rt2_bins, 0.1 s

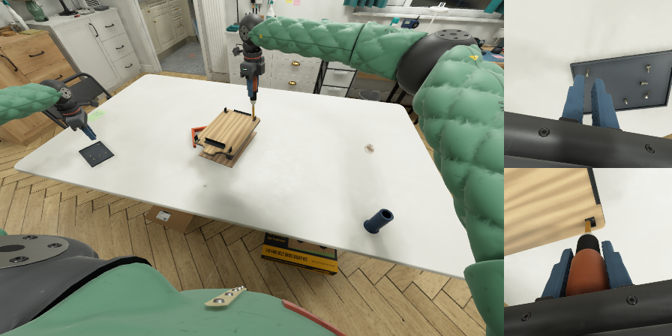R 854 199 227, -1 -2 -100, 97 -26 0, 34. L 594 892 56, -1 0 -100, -73 -69 0, 11. Camera 138 27 601, 63 15 -76, 24 -97 0

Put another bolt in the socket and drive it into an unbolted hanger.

0 127 129 128 128 128 128 255 128 128 128 128 128 128 230
